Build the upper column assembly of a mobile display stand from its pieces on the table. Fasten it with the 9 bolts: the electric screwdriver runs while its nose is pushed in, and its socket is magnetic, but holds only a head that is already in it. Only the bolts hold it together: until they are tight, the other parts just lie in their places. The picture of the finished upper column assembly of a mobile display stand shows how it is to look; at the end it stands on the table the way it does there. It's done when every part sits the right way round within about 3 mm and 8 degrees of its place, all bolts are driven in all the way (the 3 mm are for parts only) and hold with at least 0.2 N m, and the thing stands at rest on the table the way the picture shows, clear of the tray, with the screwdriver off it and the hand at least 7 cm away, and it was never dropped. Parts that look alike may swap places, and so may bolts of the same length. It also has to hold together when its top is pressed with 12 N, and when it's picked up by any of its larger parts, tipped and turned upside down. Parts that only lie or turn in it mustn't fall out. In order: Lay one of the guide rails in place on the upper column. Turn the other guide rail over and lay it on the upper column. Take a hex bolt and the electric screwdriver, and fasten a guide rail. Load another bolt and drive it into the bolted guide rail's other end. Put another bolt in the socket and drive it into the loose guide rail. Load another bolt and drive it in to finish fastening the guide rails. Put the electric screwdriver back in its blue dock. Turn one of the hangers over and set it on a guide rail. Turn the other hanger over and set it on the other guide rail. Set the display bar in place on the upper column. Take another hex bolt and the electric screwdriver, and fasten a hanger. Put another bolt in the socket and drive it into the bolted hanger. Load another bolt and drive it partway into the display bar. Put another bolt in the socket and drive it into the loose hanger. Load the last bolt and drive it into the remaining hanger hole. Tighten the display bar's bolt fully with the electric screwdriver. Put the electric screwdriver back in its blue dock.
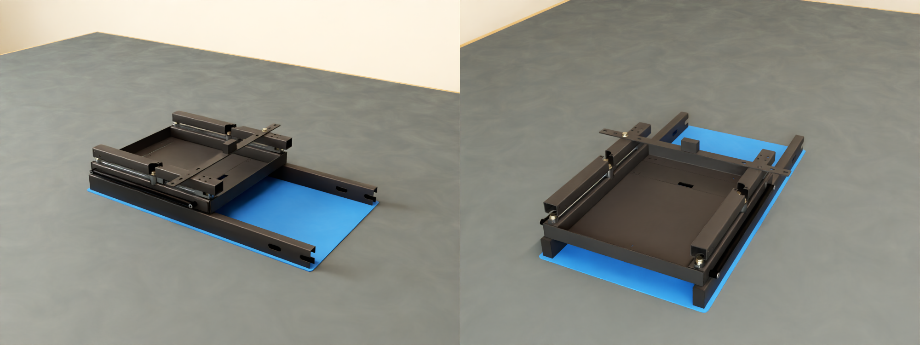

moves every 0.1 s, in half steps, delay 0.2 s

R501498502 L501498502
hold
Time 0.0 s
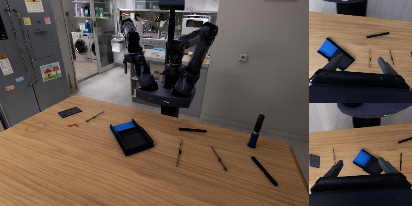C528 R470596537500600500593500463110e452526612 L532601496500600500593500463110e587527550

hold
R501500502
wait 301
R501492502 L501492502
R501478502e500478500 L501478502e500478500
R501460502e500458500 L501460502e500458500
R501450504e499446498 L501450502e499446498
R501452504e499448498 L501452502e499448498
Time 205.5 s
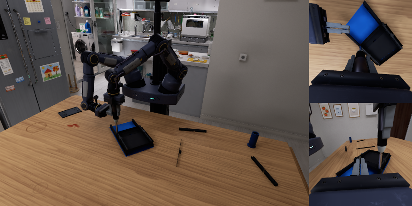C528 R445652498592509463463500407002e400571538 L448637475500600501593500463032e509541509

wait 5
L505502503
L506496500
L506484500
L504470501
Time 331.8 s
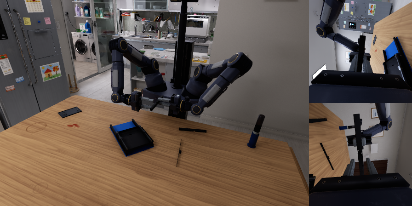C528 R504620475593499463499400500034e448549530 L510619488408501538501600500015e611557473

hold
hold
R501498502500500500465
hold
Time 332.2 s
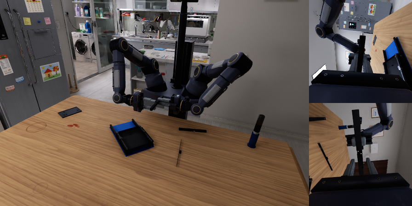C528 R506619474593499462499400500034e450549529 L510619488408501538501600500015e611557473

hold
hold
hold
hold
hold
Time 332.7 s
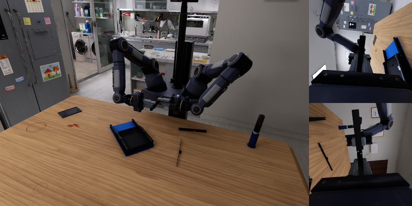C528 R506619474593499462499400500015e450549529 L510619488408501538501600500015e611557473

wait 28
L501498502501500502520
hold
hold
hold
hold
L501500502
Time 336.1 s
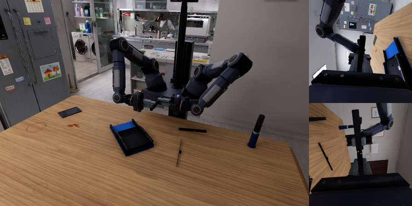C528 R506619474593500462500400500014e450548529 L510619488408500539500600500020e611557473

hold
L510500499
L521498494
L540498487497500497500
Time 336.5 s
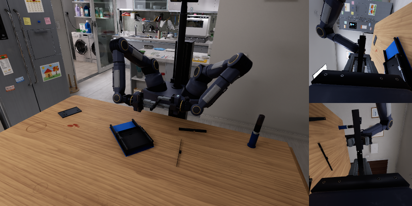C528 R506619474593499462499400500014e450549529 L510619488408500538500600500034e611557473

L556498478496500493500
R494502502509502502500 L569500472490500478500
R485508500520504505500 L571502472485500461500
R472518496540508509500 L573500473475500443500
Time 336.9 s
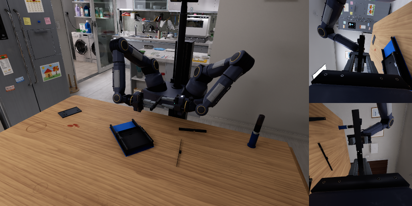C528 R506619474593499462499400500014e450548529 L519619484408504538504600499034e616550478

R458528491558514513500 L573502471471502427500
R447532490571516515500 L576500468467502420500
R443536489578518517500e542464503 L578496466467500420500
R439538490580522519500 L581494464464500419500
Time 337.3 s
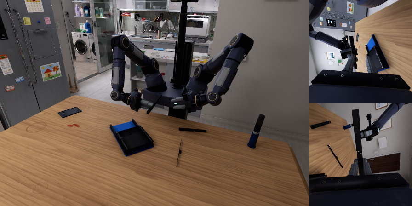C528 R501623473590515459504404473014e452544531 L533620479416542535539591484035e614533493

R439538490578526519500 L583492462466500418500
R438538488574532520500 L581490462467500422500
R438538488573538523500 L578486461468500424500
R441536490569546524500e563496472 L565486467472500437500
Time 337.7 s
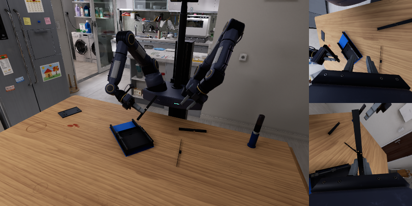C528 R487632470578552466506438421014e463537530 L551619470460590517583544466035e607518515

R441534492565552525500 L547490476481500454500
R440532492558556527500 L526496489489500474500
R437532491552558529500
R435532491544562531500 L501498502
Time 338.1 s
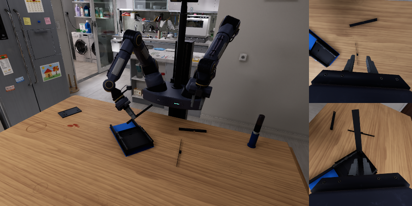C528 R476639468560576474487477404014e472537526 L563617465495600502592505462034e605516517

R435534489541566534500
R435532491538568537500e580544452
R438532493535568536500
R445534495530560533500
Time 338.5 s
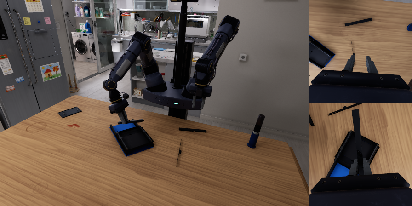C528 R461647465527595484443503418014e490543516 L564617464500600500592500462034e604516517

R456540498522548527500
R471548500513532517500
R484552502507516509500
R495544504
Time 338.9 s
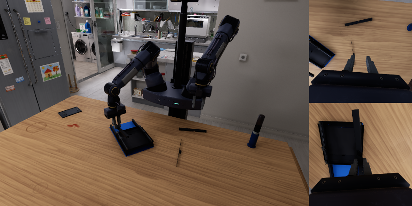C528 R451653464504600497417502444014e498553510 L564617464500600500592500462034e604516517

R499530504
R499516504500500500500
hold
hold
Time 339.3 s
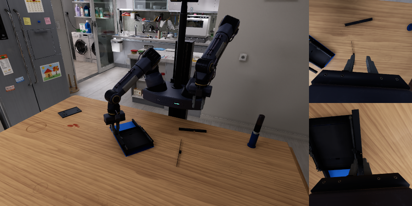C528 R449663464500600500413500450014e498560506 L564617464500600500592500462034e604516517

R501498502
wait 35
R503500503
R508500506
R513504509
R515506510e515504500
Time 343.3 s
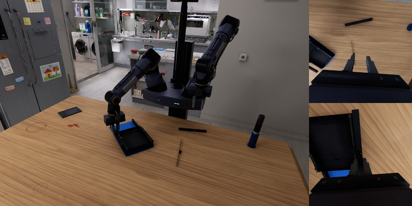C528 R449664464500600500413500451014e499560506 L564617464500600500592500462034e604516517

R515510510
R512512511
R508508506
R504506505
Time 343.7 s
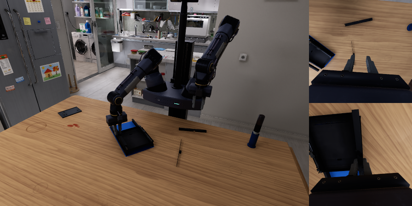C528 R452665465500600500413500451014e501561506 L564617464500600500592500462034e604516517

hold
hold
hold
hold
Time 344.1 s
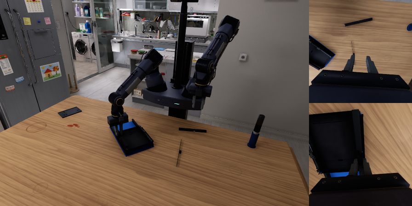C528 R453667466500600500413500451014e502561506 L564617464500600500592500462034e604516517

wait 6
R500500500
hold
R500502500
R501502502
R501502502
R501502502
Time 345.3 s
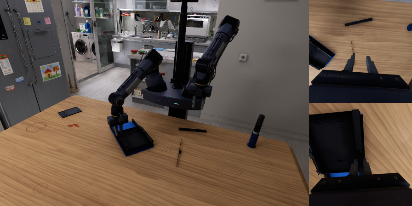C528 R453667466500600500413500451014e501561506 L564617464500600500592500462034e604516517

R501504502
R501498502
hold
hold
hold
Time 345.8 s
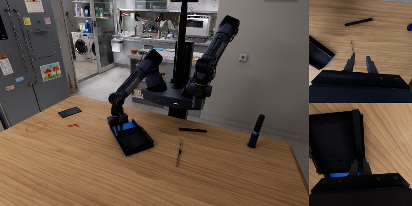C528 R453668466500600500413500451014e501561506 L564617464500600500592500462034e604516517

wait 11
R501498502500500500517
hold
hold
hold
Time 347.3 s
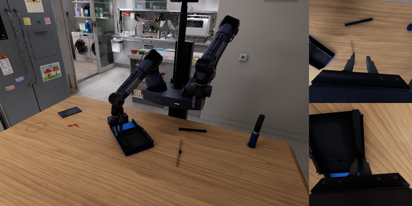C528 R453668466500600500413500451014e501561506 L564617464500600500592500462034e604516517

hold
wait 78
R499494502
R500482500
R501464502
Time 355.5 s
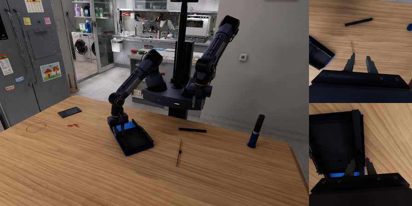C528 R453667466500600500413500451031e502561506 L564617464500600500592500462034e604516517

R501446502
R495434512500492500500
R487432527500482500500
R472436547500468500500
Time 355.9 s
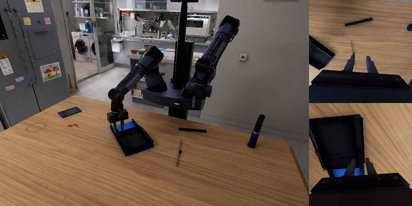C528 R453657466500600500414500449031e503555509 L564617464500600500592500462034e604516517

R456442566500456500500
R447446577500446500500
R441446585500440500500e453438549
R440446588502438499500
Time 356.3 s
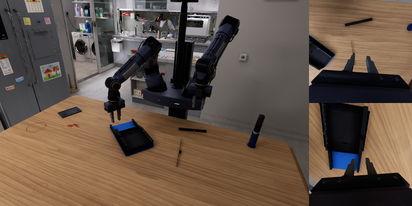C528 R447647476500600500429500430031e499545515 L564617464500600500592500462034e604516517

R444448587502440499500
R444446589500438500500
R444446589500438500500
R444446589502438499500
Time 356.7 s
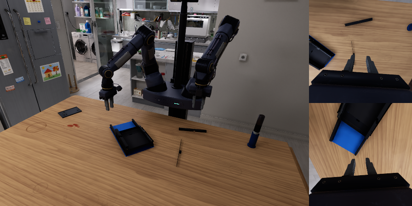C528 R435636494500600500465500406031e489532526 L564617464500600500592500462034e604516517

R442446587502438499500
R441448585500440500500
R448454579500444500500
R458462566501454502500e477484552
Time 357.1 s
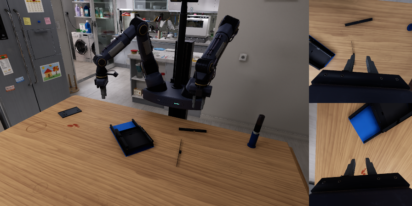C528 R421623514500600499514499401031e477520547 L564617464500600500592500462034e604516517

R471472546501466502500
R485484527502480499500
R493494512502492499500
hold
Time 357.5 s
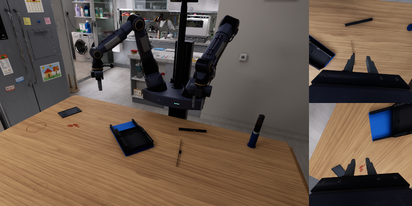C528 R414618524500600499539499408031e473518556 L564617464500600500592500462034e604516517

hold
hold
R502498501 B500499500
B500491500
B500477500
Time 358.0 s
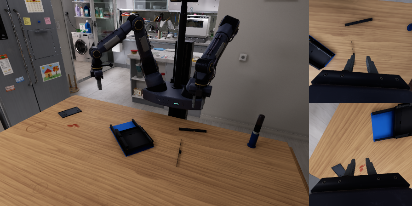C528 R414618524500600500540500408031e473518556 L564617464500600500592500462034e604516517

B500462501
B500449501
B499441501
B499440501
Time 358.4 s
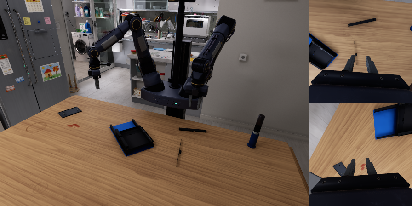C528 R407617527500600500540500408031e465518559 L557617467500600500592500462034e597516520

B500441501
B500449501
B500458501
B500472500
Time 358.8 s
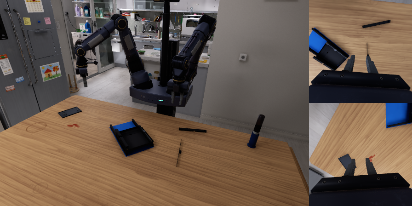C528 R384618537500600500540500408031e443518568 L534617477500600500592500462034e574516530

B500486500
hold
hold
hold
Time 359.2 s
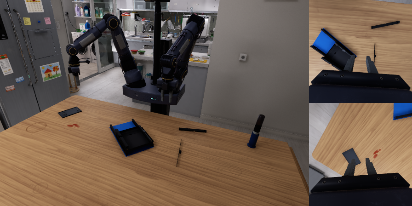C528 R372618541501600500540500408031e431518573 L522617481500600500592500462034e563516534

hold
hold
hold
hold
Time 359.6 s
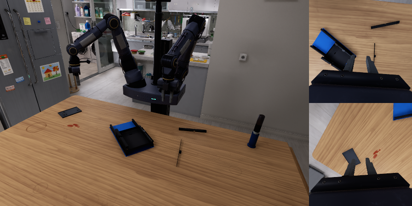C528 R373618541500600500540500408031e431518573 L522617481500600500593500462034e563516534

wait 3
L502500501
L514506506500508500500
L530516510500518500500
L554530516500532500500
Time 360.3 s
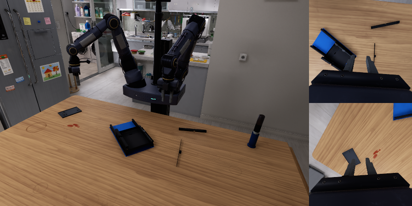C528 R373618541500600500540500408031e431518573 L523617481500600500592500462034e563516534

L576542520500546500500
L592552526500556500500
L597554527500558500500
L599556527500560500500
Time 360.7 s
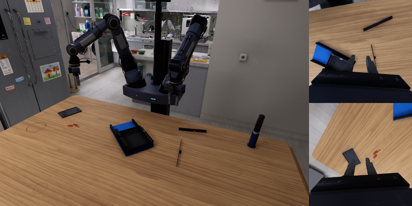C528 R373618541500600500540500408031e431518573 L535624484500600500579500439034e566516536

L596556525500562500500
L594558526499562498500
L594556524499562498500
L594556524500562500500
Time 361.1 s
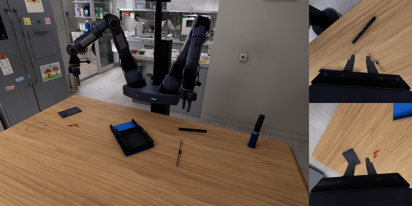C528 R373617541500600500540500408031e431518573 L557638490500600500541500409034e572518537

L592556526500560500500
L584560524499552498500
L566560519498542499500
L543562511498528501500
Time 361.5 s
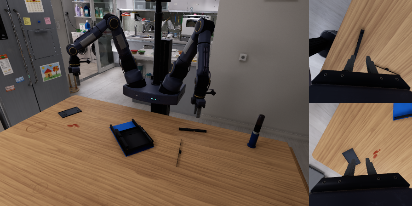C528 R373617541500600500540500408031e431518573 L574649494499600501505501400034e575521532

L522562506500514500500
L509552504
L503534503
L499516502
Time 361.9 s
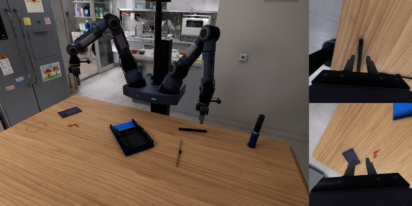C528 R373617541500600500540500408031e431518573 L582662496499600500488500401034e581528523

L499504502
hold
L501498502
hold
hold
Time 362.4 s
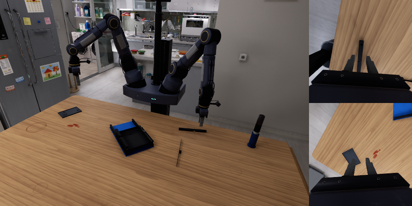C528 R373617541500600500540500408031e431518573 L582665496500600500488500401034e582531518

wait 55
L499504502
L496510501
L492522502
L488532503
L487540506
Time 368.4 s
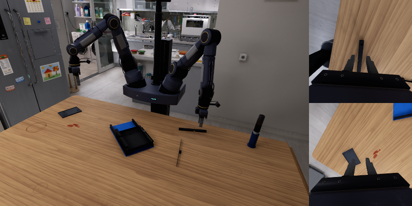C528 R373617541500600500540500408031e431518573 L581668496499600500489500401034e581533516

L489542505
L493538504
L497528503
L501518502
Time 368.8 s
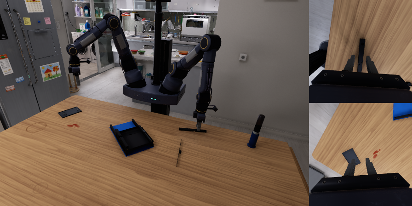C528 R373617541500600500540500408031e431518573 L579676497499600500488500401034e580540507

L500510500
L500506500
hold
hold
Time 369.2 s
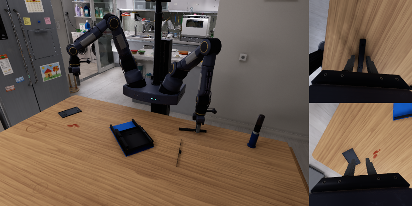C528 R373617541500600500540500408031e431518573 L579679497499600500488500401034e580542504

L501498502500498500466
hold
hold
hold
hold
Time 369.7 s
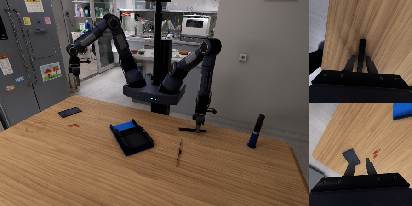C528 R373617541500600500540500408031e431518573 L579679497499600500489500401034e580543504

hold
hold
hold
hold
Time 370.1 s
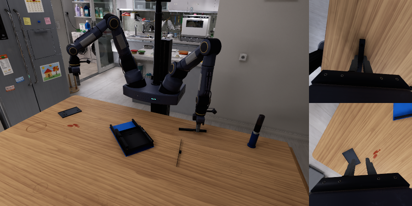C528 R373617541500600500540500408031e431518573 L579679497500600500489500401014e580543504

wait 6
R504500501499500498504 L499496502
R517500493495496491500 L499486502
R535502484489490482500 L499470502
R560504471481482470500 L501448502
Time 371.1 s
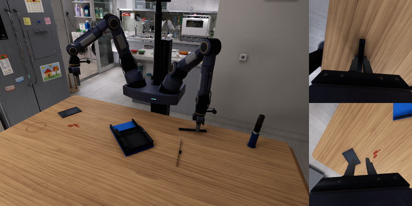C528 R373618540501600500540499408031e431518573 L579679497500600500489500401014e580542505

R582508460474478459500 L496432501
R597506454468474453500 L484426502504496505500
R604506450465472449500 L468428503510490512500
R610504447462472446500 L445436505519478522500
